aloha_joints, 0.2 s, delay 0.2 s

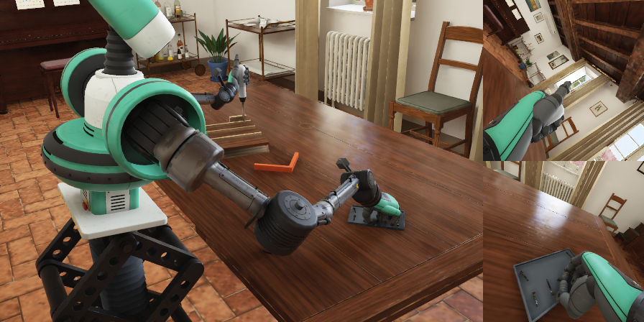R joints 48 46 -53 82 39 -47 52, 622 -250 -2, 7 24 -97, 98 -21 2, 0, tips 19 41 105, 20 53 107, 7 44 66, -10 40 59, -21 40 53. L joints 60 50 -57 50 111 38 53, 731 550 265, 95 -16 26, -14 -98 -11, 0, tips 69 -94 79, 21 -36 78, 5 -29 67, -11 -27 64, -27 -33 69. Torso joints 232. Base. Camera -230 -1033 706, 44 79 -41, 86 -50 -4
[1.043, 0.869, -0.995, 0.874, 1.936, 0.658, 0.925, 0.00, 0.069, -0.094, 0.079, 0.021, -0.036, 0.078, 0.005, -0.029, 0.067, -0.011, -0.027, 0.064, -0.027, -0.033, 0.069, 0.838, 0.798, -0.919, 1.439, 0.687, -0.824, 0.912, 0.00, 0.019, 0.041, 0.105, 0.020, 0.053, 0.107, 0.007, 0.044, 0.066, -0.010, 0.040, 0.059, -0.021, 0.040, 0.053, 0.232, 0.000, 0.000, 0.000]

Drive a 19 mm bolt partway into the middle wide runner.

[1.042, 0.858, -1.004, 0.851, 1.918, 0.659, 0.951, 0.00, 0.064, -0.095, 0.080, 0.022, -0.037, 0.073, 0.005, -0.031, 0.060, -0.011, -0.030, 0.059, -0.027, -0.033, 0.065, 0.838, 0.789, -0.922, 1.426, 0.681, -0.815, 0.911, 0.00, 0.019, 0.054, 0.097, 0.022, 0.040, 0.098, 0.007, 0.045, 0.063, -0.011, 0.042, 0.056, -0.021, 0.042, 0.051, 0.232, 0.000, 0.000, 0.000]
